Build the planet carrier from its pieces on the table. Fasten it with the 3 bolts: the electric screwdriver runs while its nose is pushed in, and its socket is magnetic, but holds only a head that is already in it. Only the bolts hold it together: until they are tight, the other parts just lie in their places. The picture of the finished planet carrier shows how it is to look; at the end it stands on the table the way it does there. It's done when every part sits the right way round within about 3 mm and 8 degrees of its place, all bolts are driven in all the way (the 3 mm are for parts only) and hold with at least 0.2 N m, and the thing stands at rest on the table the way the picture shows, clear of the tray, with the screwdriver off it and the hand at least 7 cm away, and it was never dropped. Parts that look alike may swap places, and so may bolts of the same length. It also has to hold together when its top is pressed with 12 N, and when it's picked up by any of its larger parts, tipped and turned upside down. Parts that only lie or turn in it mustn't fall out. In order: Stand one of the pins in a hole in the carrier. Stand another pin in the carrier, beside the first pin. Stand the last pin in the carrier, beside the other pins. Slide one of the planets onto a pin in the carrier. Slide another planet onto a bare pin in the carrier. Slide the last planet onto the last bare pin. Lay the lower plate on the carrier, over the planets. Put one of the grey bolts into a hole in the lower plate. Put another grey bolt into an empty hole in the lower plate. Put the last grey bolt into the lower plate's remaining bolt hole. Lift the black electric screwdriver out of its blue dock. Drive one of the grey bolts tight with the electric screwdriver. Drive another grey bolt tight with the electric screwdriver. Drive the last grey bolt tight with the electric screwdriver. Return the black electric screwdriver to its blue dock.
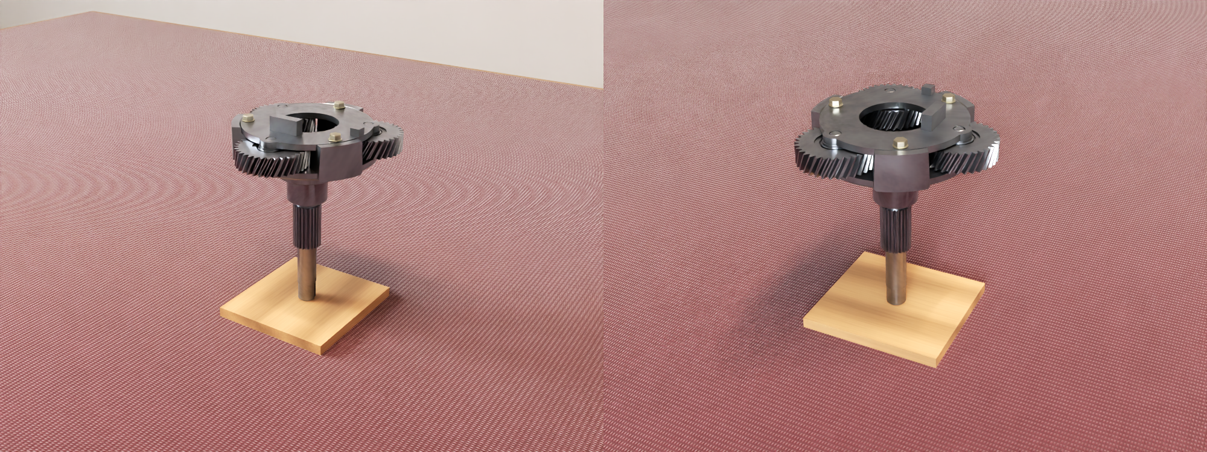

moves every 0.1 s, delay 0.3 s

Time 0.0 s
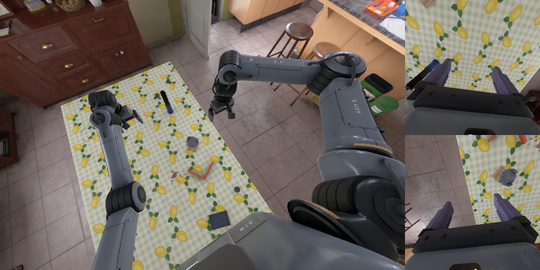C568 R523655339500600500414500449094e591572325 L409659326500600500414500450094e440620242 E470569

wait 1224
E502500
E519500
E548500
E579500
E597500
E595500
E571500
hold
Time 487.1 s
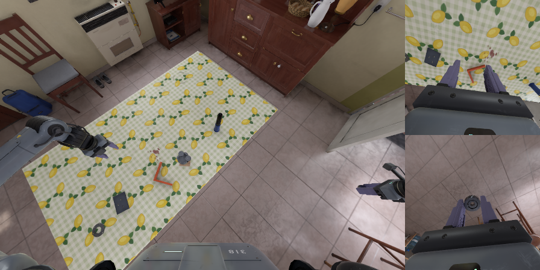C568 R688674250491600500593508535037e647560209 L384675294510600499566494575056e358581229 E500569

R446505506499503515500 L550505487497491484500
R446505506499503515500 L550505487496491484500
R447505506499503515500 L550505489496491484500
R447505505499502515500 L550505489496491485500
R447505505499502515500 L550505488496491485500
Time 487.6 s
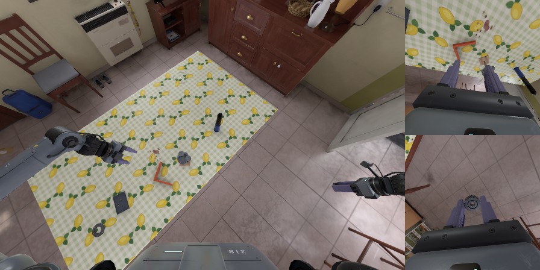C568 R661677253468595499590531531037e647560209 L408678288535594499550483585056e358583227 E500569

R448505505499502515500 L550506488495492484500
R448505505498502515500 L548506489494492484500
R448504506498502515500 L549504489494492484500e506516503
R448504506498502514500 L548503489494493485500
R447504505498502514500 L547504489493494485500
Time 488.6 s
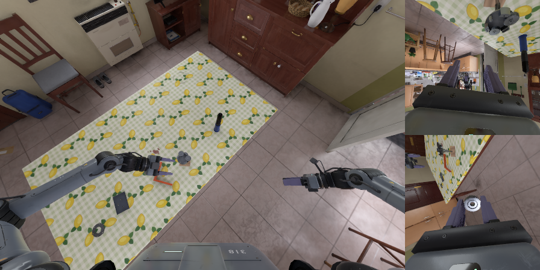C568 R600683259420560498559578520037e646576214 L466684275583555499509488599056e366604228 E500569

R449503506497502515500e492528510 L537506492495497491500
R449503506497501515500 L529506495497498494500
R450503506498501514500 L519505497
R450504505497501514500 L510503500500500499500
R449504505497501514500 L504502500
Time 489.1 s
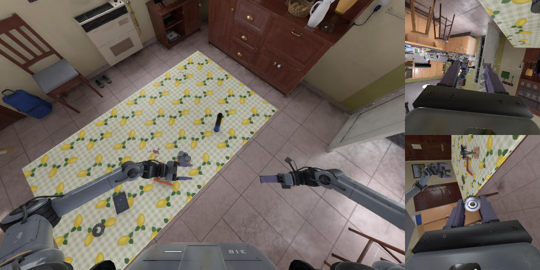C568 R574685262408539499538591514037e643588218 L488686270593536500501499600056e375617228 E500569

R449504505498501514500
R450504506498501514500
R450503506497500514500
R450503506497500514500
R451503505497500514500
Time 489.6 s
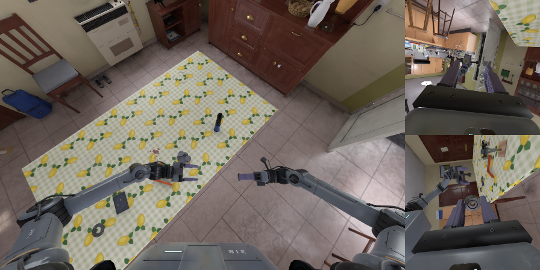C568 R542687265400509499509599509037e630612224 L494687269594534500500500600056e378621229 E500569

R451503504497500514500
R452503504497500514500
R456503505497500513500
R462502505498500511500
R474502504499500507500
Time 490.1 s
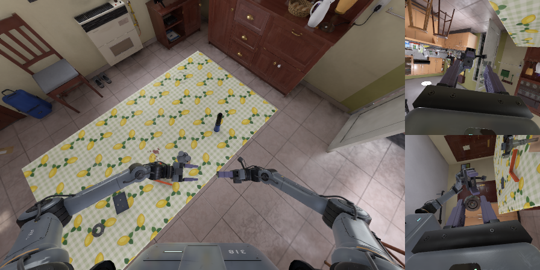C568 R518688267401484499484599504037e614628229 L493687269594534500500500600056e378621229 E500569

R485501502499500504500
R494500501
hold
hold
hold
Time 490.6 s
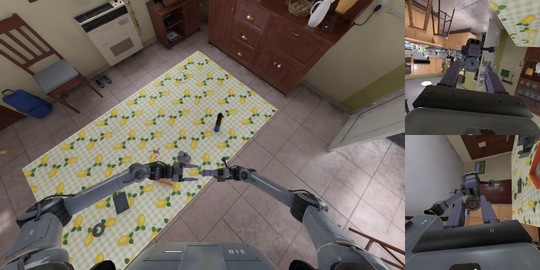C568 R500689269406467499467594500037e596639233 L493687269594534500500500600056e378621229 E500569

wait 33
L502500500
L504501500
L507502500
L510504500500499501500
L512504500
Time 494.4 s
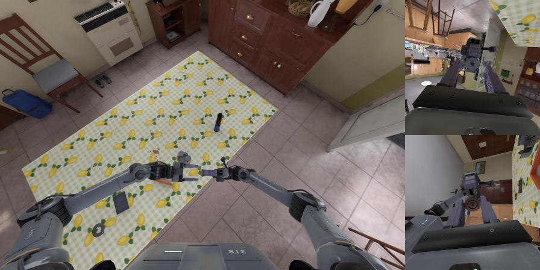C568 R499689270406467499467594500037e595639233 L494687269594534500500500600056e379621229 E500569

L512504500
L508503500
L505502500
hold
hold
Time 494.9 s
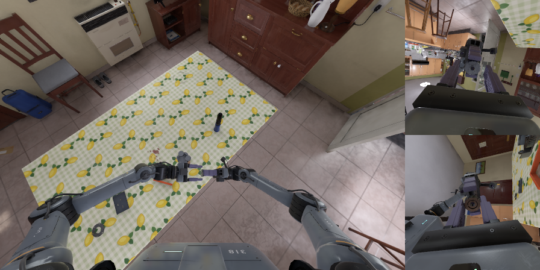C568 R499689270406467499467594500037e595639233 L500689269594534501499500600056e383625230 E500569

L500500500500500500460
L500500500500500500460
L500500500500500500460
hold
L500500500500500500460
L500500500500500500462
hold
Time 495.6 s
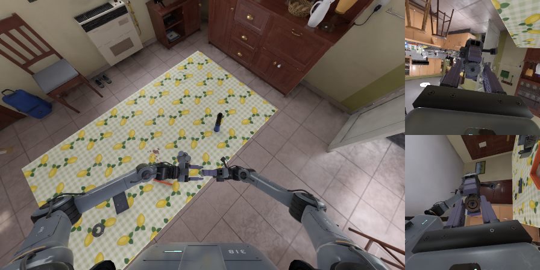C568 R499689270406467499467594500037e595639233 L500690269594534501499500600038e383625230 E500569

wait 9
R500500500500500500523
hold
hold
hold
hold
hold
hold
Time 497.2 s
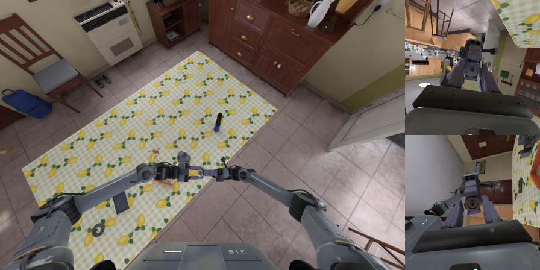C568 R499689270406467499467594500051e595639233 L500690269594535501499500600037e383625230 E500569

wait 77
R502501500 L499499500
R505502500 L496498500
R510504499500500499500 L491497500501500501500
R518506498500500497500 L486497501502500503500
R526506496500500493500 L484499503503501506500
R532506494500500488500 L485503505504503510500
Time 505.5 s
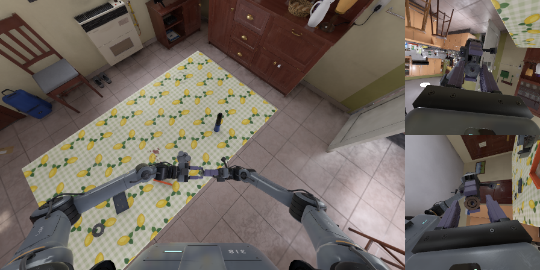C568 R501690270406467499467594500060e596638233 L499689269594535501499500600037e381624229 E500569

R535506492500500485500 L488506506505504513500
R536506490500500483500 L488508507506504516500e497489513
R536506489500499482500 L489508507506504517500
R536505490500499481500 L489509508506505517500
R537505491500500481500 L489509508506506517500
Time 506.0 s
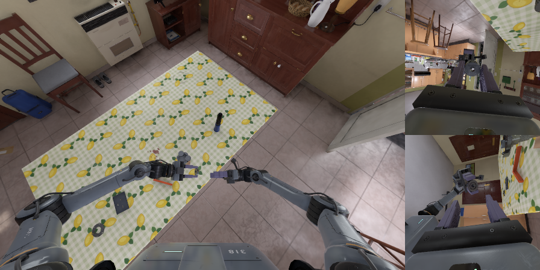C568 R515693267401483499483599500060e610631229 L492690271588548500503493600037e378619231 E500569

R537505490500500482500 L488508508506506517500
R537506490500500482500 L487508508505506517500
R537506490500500481500 L487509508505506516500
R537505490500500481500 L488508507504506516500
R537505490500500482500 L488508507504507517500
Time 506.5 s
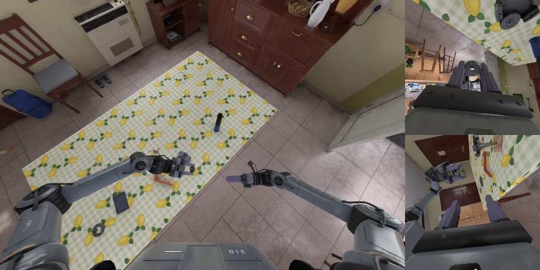C568 R537697261403522499522597500060e631611223 L484696276565576500518484597037e380616241 E500569

R538505490500500482500 L487508508503507517500
R539505490500500482500 L487508508503507517500
R539505490500499481500 L488508508502508517500
R539504490500499481500 L488507508502508517500
R540503490500500482500 L487507508502508517500
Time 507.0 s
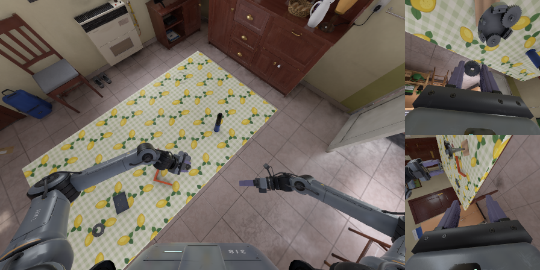C568 R556699256415552500552585500060e639598219 L478700279541591500534485593037e385616249 E500569

R540504488500500482500 L488508507501507516500
R539504488500500481500 L490511505500506514500
R540504490500500481500 L493514504500504510500
R541504490500500482500 L495515503500503506500
R541503490500500482500 L497512501
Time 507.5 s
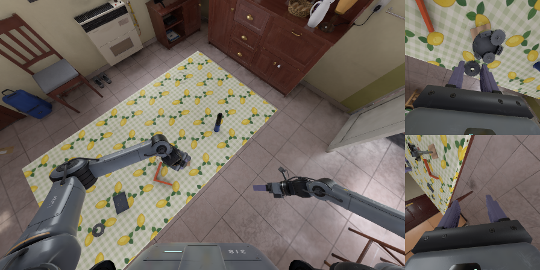C568 R579702250438579499579562500060e644583215 L471705284511599499551495586037e397616261 E500569

R541502490500500481500 L499508500
R540502490500500481500
R539502490500500482500
R537501491500500483500
R530500492500500486500
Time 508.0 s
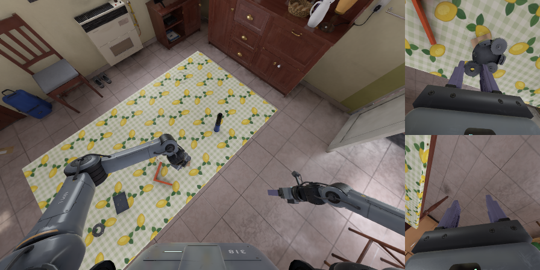C568 R604704244474596500596526501060e646572211 L469712285500600499555501584037e403618263 E500569

R520500495500500490500 L500500500
R511501498500500495500 L500500500500500501500
R504501499500500498500
hold
hold
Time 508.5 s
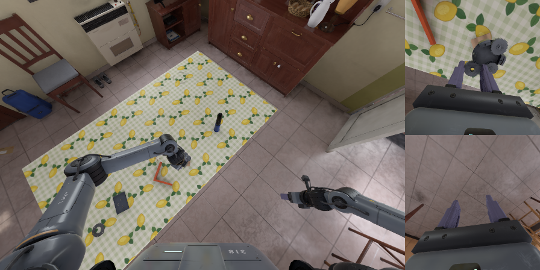C568 R620704240499600500600501501060e647570210 L469712285500600499555501584037e403618263 E500569

hold
hold
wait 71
L498501502
L496503503
L494504505501500500500
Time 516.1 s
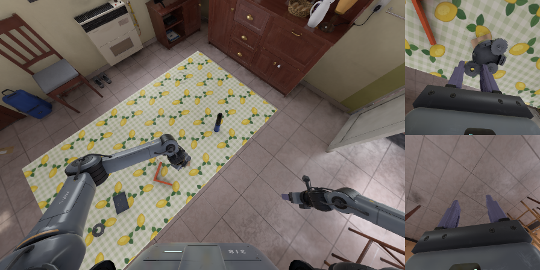C568 R620704239500600500600500501060e647570210 L469711285500600499555501584037e403618263 E500569

L493505505
L492505505
L493504505501500500500
L495503504
L497502502
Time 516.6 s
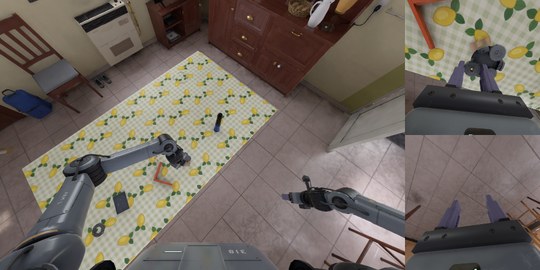C568 R620704239500600500600500501060e647570210 L466714287500600500555500584037e402618263 E500569

hold
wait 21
L500501500
L500503500
L500504500
L501502501
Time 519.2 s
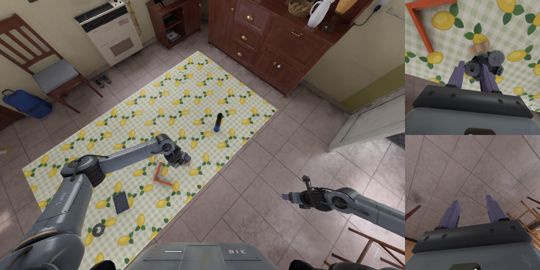C568 R620704239500600500600500501060e647570210 L464715288500600501555500584037e401617262 E500569

L501501501
hold
L499500500
hold
L499500500
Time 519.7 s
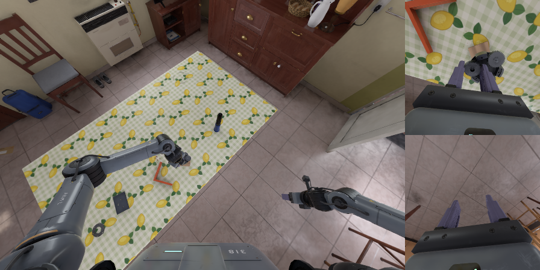C568 R620704239500600500600500501060e647570210 L464716289500600501555500584037e401618262 E500569

L499500499
hold
L500500499
L501500499
hold
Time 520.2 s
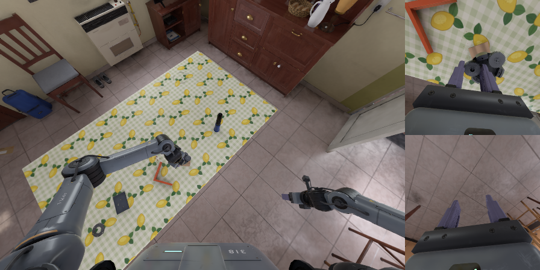C568 R620704239500600500600500501060e647570210 L464716289500600501555500584037e401618262 E500569

L501500500
hold
L500500501
hold
hold
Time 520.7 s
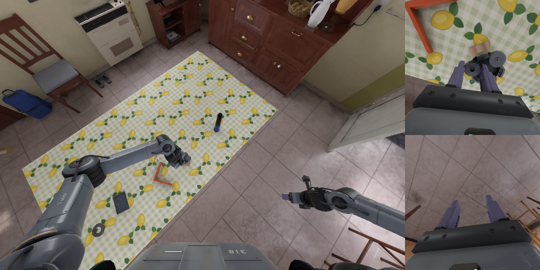C568 R620704239500600500600500501060e647570210 L464716288500600501555500584037e401618262 E500569

L500501500
hold
L500501500
hold
hold
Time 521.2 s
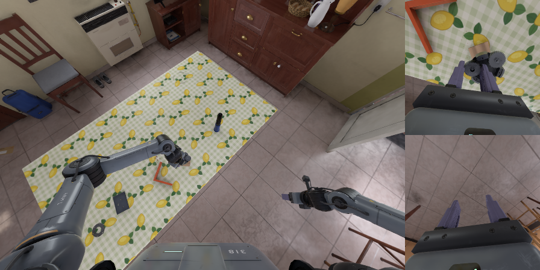C568 R620704239500600500600500501060e647570210 L464717289500600501555500584037e401618262 E500569

hold
hold
hold
hold
hold
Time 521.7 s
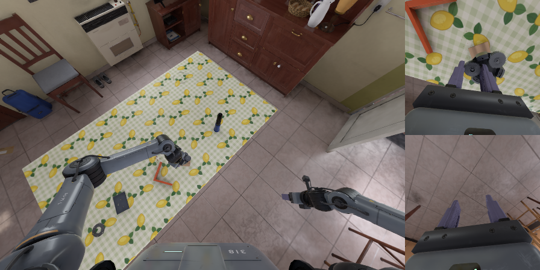C568 R620704239500600500600500501060e647570210 L464717289500600501555500584037e401618262 E500569

hold
hold
hold
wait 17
L500501500e500497502
L500503500
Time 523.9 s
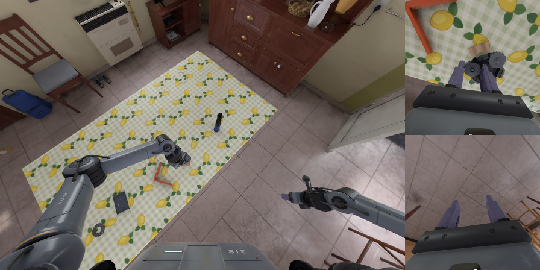C568 R620704239500600500600500501060e647570210 L464717289500600501555500584037e401618262 E500569

L500503501
L500502500
hold
hold
hold
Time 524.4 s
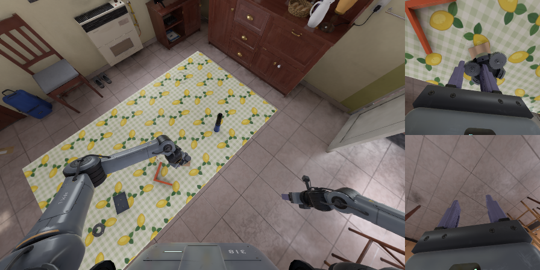C568 R620704239500600500600500501060e647570210 L464718289500600501555500584037e402618262 E500569

hold
hold
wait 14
L500502500500500500515
L501502500500500500505
hold
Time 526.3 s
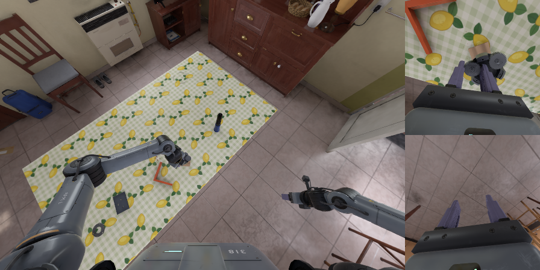C568 R620704239500600500600500501060e647570210 L464718289500600501555500584037e402618262 E500569

hold
hold
hold
hold
hold
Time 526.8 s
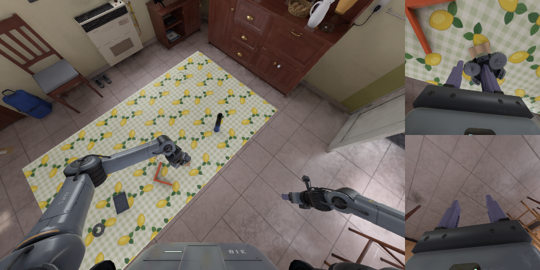C568 R620704239500600500600500501060e647570210 L464719289500600501555500584042e402618262 E500569

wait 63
L499499500
L499496499
L500492499
L500486500
L498481499
L492482494500501500500
L484486487
